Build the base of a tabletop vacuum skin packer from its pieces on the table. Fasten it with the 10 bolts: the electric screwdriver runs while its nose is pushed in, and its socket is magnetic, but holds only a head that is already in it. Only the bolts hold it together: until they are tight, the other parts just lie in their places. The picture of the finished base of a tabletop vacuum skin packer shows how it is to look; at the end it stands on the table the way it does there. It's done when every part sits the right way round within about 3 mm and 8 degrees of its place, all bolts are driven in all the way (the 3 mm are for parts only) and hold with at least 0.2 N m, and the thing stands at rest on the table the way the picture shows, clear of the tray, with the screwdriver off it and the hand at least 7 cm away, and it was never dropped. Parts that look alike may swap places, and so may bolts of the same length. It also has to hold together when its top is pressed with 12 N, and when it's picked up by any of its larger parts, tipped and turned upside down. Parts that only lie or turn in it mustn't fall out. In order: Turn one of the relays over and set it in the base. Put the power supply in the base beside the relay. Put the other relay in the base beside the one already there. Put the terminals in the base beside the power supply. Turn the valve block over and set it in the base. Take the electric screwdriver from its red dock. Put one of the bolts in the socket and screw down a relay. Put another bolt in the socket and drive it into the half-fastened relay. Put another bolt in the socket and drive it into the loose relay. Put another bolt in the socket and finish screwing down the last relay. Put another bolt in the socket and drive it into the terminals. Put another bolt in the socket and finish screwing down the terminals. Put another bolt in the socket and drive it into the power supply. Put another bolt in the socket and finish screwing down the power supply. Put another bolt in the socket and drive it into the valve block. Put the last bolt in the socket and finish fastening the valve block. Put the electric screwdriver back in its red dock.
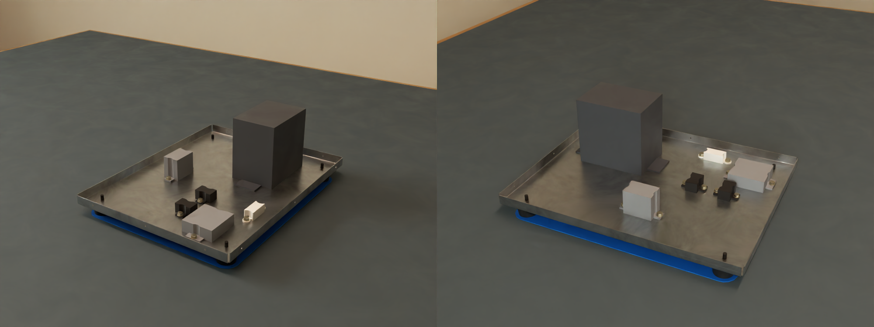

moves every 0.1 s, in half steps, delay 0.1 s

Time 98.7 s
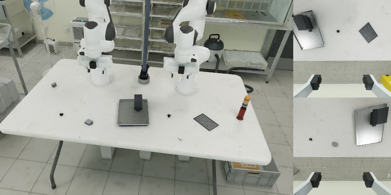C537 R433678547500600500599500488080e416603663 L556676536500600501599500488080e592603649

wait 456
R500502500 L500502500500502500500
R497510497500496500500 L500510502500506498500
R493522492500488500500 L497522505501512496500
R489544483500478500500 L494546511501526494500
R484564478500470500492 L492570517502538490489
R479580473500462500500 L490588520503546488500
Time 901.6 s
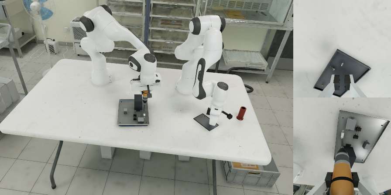C537 R507718554494598518402498478034e425619614 L622761537500600501463501407008e598617595

hold
hold
hold
hold
hold
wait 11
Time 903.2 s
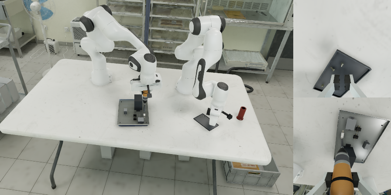C537 R507718554494598518402498478034e425619614 L623761537500600501463501407008e598617595

hold
hold
hold
hold
hold
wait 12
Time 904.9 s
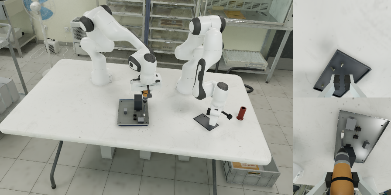C537 R507718554494598518402498478034e425619614 L623761537500600501463501407008e598617595

hold
hold
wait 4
R500502500
R502506502
R502506502
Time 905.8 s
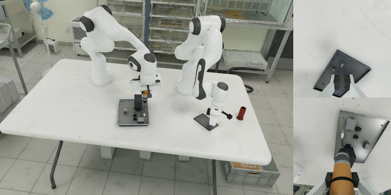C537 R507719554494598518402498478034e425619614 L623761537500600501463501407008e598617595

R500504500
R498506500
R500508500
R500508500
R500506500
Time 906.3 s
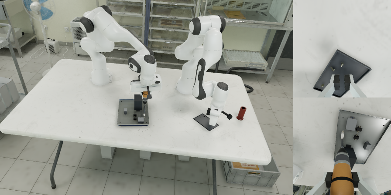C537 R507721554494598518402498478034e426620613 L623761537500600501463501407008e597617595

hold
R500502500
R500502500
R500504500
hold
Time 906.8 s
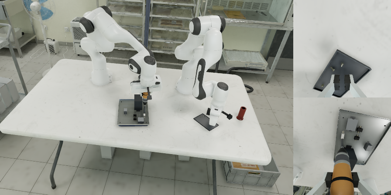C537 R507723554494598518402498478034e426621613 L623761537500600501463501407008e598617595

R500502500
hold
hold
hold
hold
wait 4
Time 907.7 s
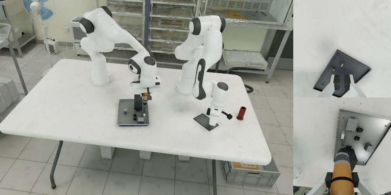C537 R507723554494598518402498478034e426621612 L623761537500600501463501407008e598617595

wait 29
R500500500
R500504500
R500508500
R500510500
R500510500
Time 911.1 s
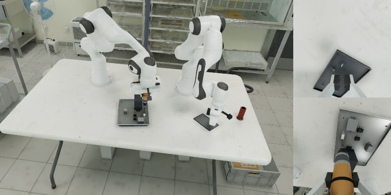C537 R507724554494598518402498478034e426621612 L623761537500600501463501407008e598617595

hold
R498508500
hold
hold
hold
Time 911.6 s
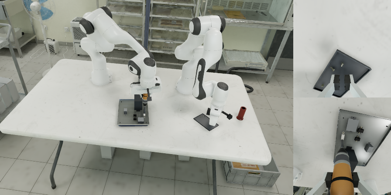C537 R507725554494598519402499478034e426621611 L623761537500600501463501407008e598617595

R500508502
hold
R500508502
hold
hold
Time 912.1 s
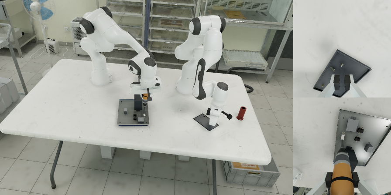C537 R507725554494598518402498478034e426622611 L623761537500600501463501407008e598617595

hold
R500510502
hold
R500508502
hold
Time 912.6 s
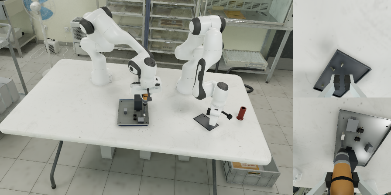C537 R507725554494598518402498478034e426622611 L623761537500600501463501407008e598617595

hold
hold
hold
R500508502
hold
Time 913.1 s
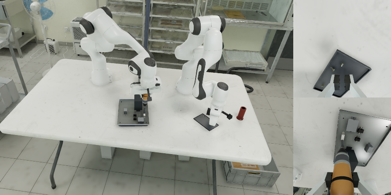C537 R507725554494598518402498478034e426622611 L623761537500600501463501407008e598617595

hold
hold
hold
R500508502
hold
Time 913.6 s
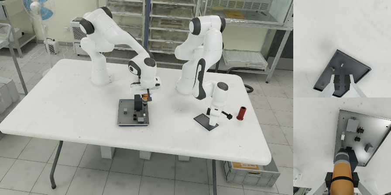C537 R507725553494598518402498478034e426622611 L623761537500600501463501407008e598617595

R498510502
hold
hold
hold
hold
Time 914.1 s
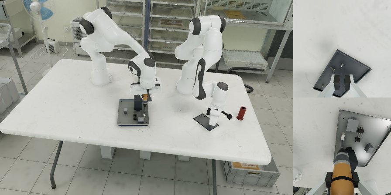C537 R507725553495598518402499478034e426622611 L623761537500600501463501407008e598617595

hold
hold
hold
hold
R499510504
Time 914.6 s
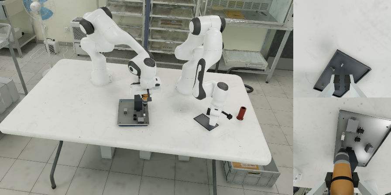C537 R507725553495598518402499478034e426622611 L623761537500600501463501407008e598617595

hold
hold
hold
hold
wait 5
Re490508490
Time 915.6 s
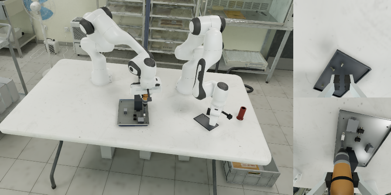C537 R507726554494598518402498478034e426622611 L623761537500600501463501407008e598617595

hold
hold
hold
hold
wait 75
R498506502 L500506500500498500500
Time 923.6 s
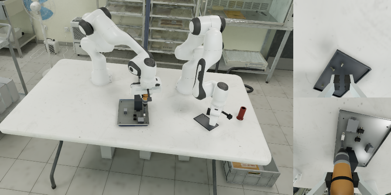C537 R507726554494598518402498478034e425622610 L623761537500600501463501407008e598617595

R498502502 L500516502500496500500
R500498502 L500524502
R500494502 L498524500500498500500
R499486504 L498520500
R499474504 L500514500
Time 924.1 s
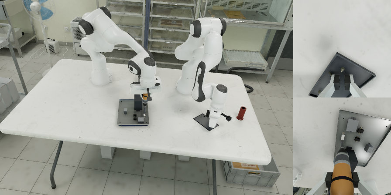C537 R507724554495598517402499478034e424621611 L622766537500600501465501406008e598620590

R499468504 L502508500
R500474502 L500504500
R500484502
L500502500
hold
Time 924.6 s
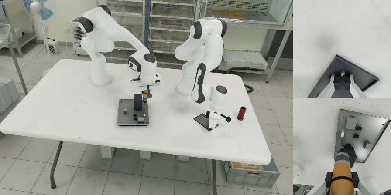C537 R507719554494598518402498478034e424620614 L622767537500600501465501406008e599621589

hold
hold
Le517498506
hold
hold
R500498500 L498500500500500502500
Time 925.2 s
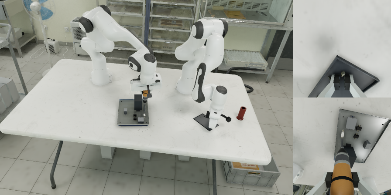C537 R507719554494598518402498478034e424620613 L622767537501600501465501406008e601621590

hold
hold
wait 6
L500500500500500500492
hold
hold
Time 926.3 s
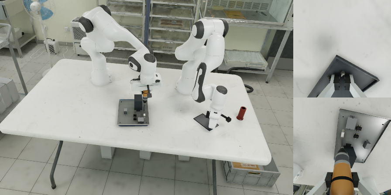C537 R507719554494598518402498478034e424620614 L622767537500600501466501406003e602621590

hold
hold
hold
hold
hold
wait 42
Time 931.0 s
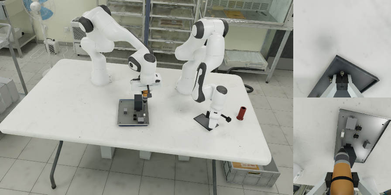C537 R507719554494598518402498478034e424620614 L622767537500600501466501406002e602621590

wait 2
R505494497500506500500 L500496500
R511488494498514500500 L500492500
R524480491498530500500 L495484497500494500500
R539470488496548501500 L489476496500482500500
R535472489496542501500 L476472489500464498500
R517484496498520500500 L463476482500442498500
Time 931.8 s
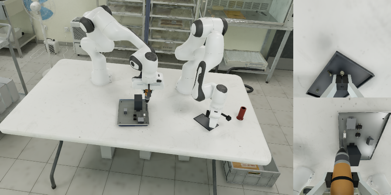C537 R513714552499599517400498506034e427620614 L621763536500600500475500403002e598618593

L448482475500424500500
L440488475500416500500
L434490476502412500500
L433492479503410503500
R504496499498504500500 L432490485505412507500e460500506
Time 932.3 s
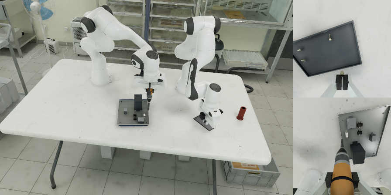C537 R514714552500599517401498510034e427620614 L606759530499600501549502413002e586617594

R511490498498512500500 L430490491505416513500
R515486495498518500500 L429490495506416520500
R516486493498520500500 L431492498509416524500
R514488493500518500500 L431492499512418529500
R515488495500518500500 L432492504515422534500
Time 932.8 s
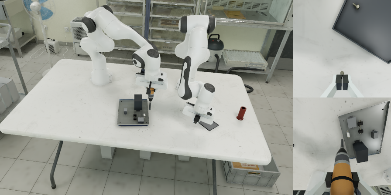C537 R517711551502599516403498524034e428620614 L587757528482598501596518477002e582616596

R515488495498518500500 L433492506519424535500
R515488495498518500500 L435490507523426536500
R515488495500518498500 L439488507527430536500
R515488495500518498500 L441486508529432537500
R513486495500518500500 L439488509533436536500
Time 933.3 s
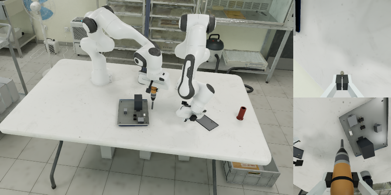C537 R521709550505599515409499540034e430621614 L569754530452587497576543549002e583615598

R515486495500518500500 L440492514538442535500
R515486495500520500500 L444494515539446537500
R515486495500520500500 L447492517539448537500
R515486495500518498500 L447490517541452537500
R515488497500516498500 L445488519543458540500
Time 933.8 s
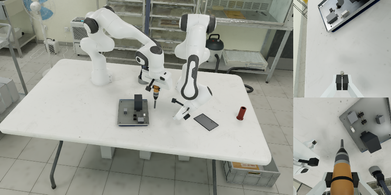C537 R525705548508599514418499557034e432621614 L553752533428569492522533592002e583616597

R513488495500518500500 L446490523542464544500
R513486495500518500500 L447488529537470547500e499512484
R511488494500518498500 L445490537526480549500
R513488495500518498500 L444490543512488550500
R515488495500516500500 L453490537503494542500
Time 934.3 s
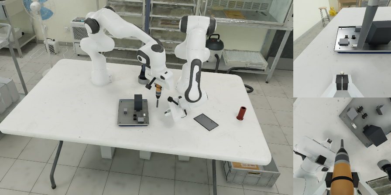C537 R529702547511599513428499570034e433621614 L537748541409539488488502599002e583619592

R513490497500512500500 L472492525498498528500
R509492498500510500500 L489496514497500514500
R505494497500508498500 L499498506499502506500
R504494499500506498500
R503496497500506500500 L500500500500500500500
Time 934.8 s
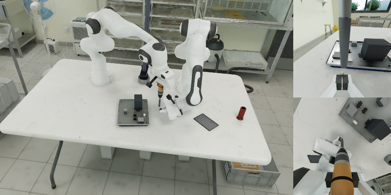C537 R532701546513598512436499577034e434622614 L532747546403522486486500599002e584621589

R505494497500506500500
R504494499500506500500 L500500502
R504496501
R502496500500502500500 L500500500500498500500
hold
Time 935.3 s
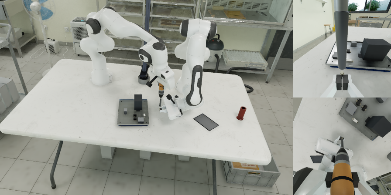C537 R533700546514598511440499580034e435622614 L532747546403522486485500599002e583621589

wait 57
R500500500
R500504500
R498510498
R498512498
R498512500
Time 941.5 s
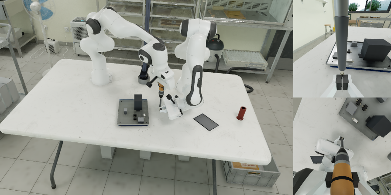C537 R533701545514598511440499580034e435623613 L532747546404522485485500599002e583621589

R500510502
R500508500
hold
R500500500
R500500500
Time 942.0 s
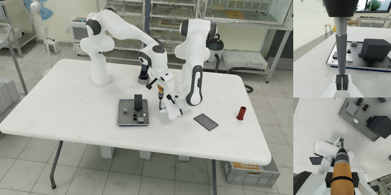C537 R532704546514598511440499580034e435623613 L532747546404522485485500599002e583621589

R500502500
hold
R500500500500498500500
R500502500500484500500
R500502500500470500500
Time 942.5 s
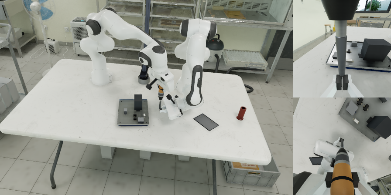C537 R533704546513598511438499579034e435623612 L532747546404522485485500599002e583621589

R500502500500462500500
R500502500500462500500
R500500500500464500500
R502500502500464500500
R502500502500462500500
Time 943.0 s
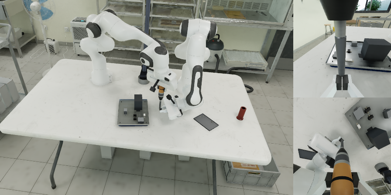C537 R533704546509598515415499553034e435626609 L532747546404522485485500599002e583621589

R502502502500462500500
R500500500502464500500
R500500500502464500500
R500500500500462498500
R502500502500462498500
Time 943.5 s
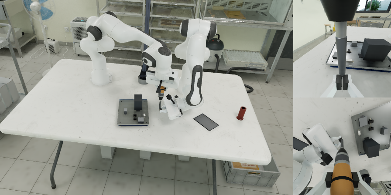C537 R533705546502598518402498519034e437629606 L532747546404522485485500599002e583621589

R502500502500464498500
R502500502500464500500
R502498502500462500500
R500498500502466498500
R500500500502480498500 L500500500
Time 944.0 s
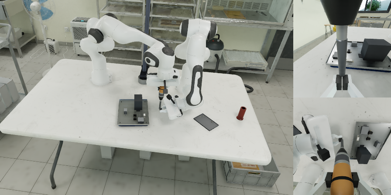C537 R533705546495599516401498483034e438632605 L532747546404522485485500599001e583621589

R500500500
hold
hold
hold
hold
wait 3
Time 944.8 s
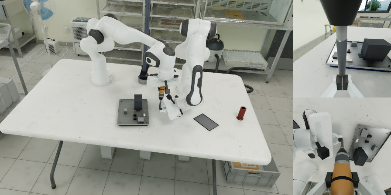C537 R533705546495598517402498478034e438632604 L532747546404522485485500599001e583621589

hold
hold
hold
hold
hold
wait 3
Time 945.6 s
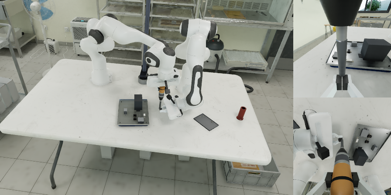C537 R533705546495598517402498478034e438632604 L532747546404522485485500599001e583621589

hold
hold
hold
hold
hold
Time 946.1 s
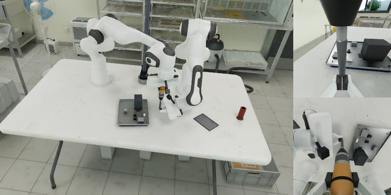C537 R533705546495598517402498478034e438632604 L532747546404522485485500599001e584621589

hold
hold
hold
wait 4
R500498500502500498500
hold
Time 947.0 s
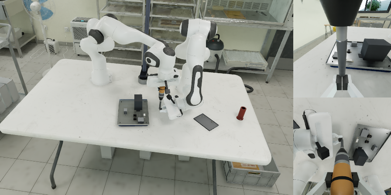C537 R533705546495598517402498478034e438632604 L532747546404522485485500599001e584621589

hold
hold
hold
hold
R502496500
hold
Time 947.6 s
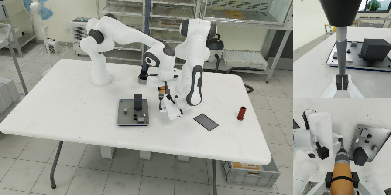C537 R533705546495598517402499478034e438632604 L532747546404522485485500599002e584621589

hold
hold
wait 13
L498502500500500500515
L498502500500500500511
hold
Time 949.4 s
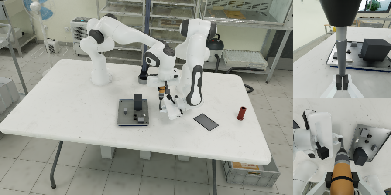C537 R533705546495598518402499478034e438632604 L532747546404522485485500599016e583621589

R498498498500500500500 L500500500
hold
hold
hold
hold
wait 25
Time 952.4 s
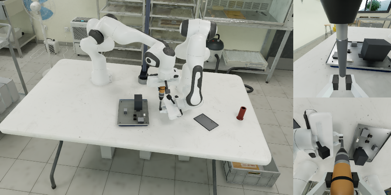C537 R533705546495598518402499478034e438632604 L532747546404522485485500599013e583621589

hold
hold
hold
hold
hold
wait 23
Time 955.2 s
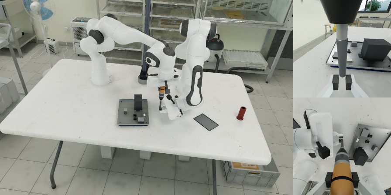C537 R533705546495598518402499478034e438632604 L532747546404522485485500599013e583621589

hold
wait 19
R500494500 L504498501
R496490499 L510496502
R489486494 L524494503500500498500
R478488487 L536496502500500492503
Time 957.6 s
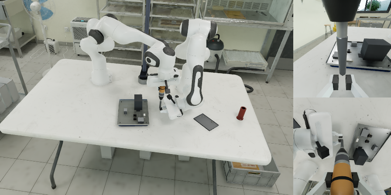C537 R532704546495598517402499478034e437631605 L533746546404522485485500599013e584620590

R456504476 L548498496498502479500
R434520465e471484504 L550502494497506467497
R421528459 L549504490487514456500
R421526459 L543508489476522450492
R421528460 L539508488465528452500
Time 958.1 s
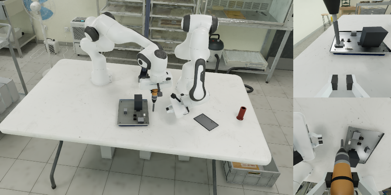C537 R517707538495598518403499478034e430628605 L546747545412546489493510599006e586614599

R428530464 L537508491458532458500
R444534474 L534506493455538464500
R463534484 L532508495455542464500
R479530491 L530506494456548466500
R493520494 L529508496460552467500
